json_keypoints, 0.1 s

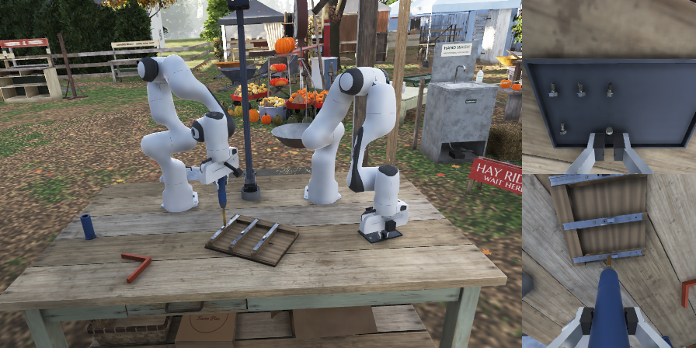R 351 -102 235, 1 -1 -100, 82 -58 1, 32. L 446 532 17, 0 0 -100, -30 95 0, 9. Camera 1645 69 798, -93 -1 -38, 1 100 -5
{"right": {"points": [350.0, -101.2, 355.1, 329.6, -87.1, 234.8, 372.2, -117.3, 235.4]}, "left": {"points": [445.8, 531.5, 136.6, 441.6, 545.7, 16.7, 450.4, 517.8, 16.6]}}

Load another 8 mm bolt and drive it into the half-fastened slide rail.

{"right": {"points": [350.0, -101.2, 354.2, 342.8, -96.4, 234.1, 359.1, -108.0, 234.3]}, "left": {"points": [446.7, 531.6, 136.6, 442.5, 546.0, 16.6, 451.4, 517.7, 16.6]}}
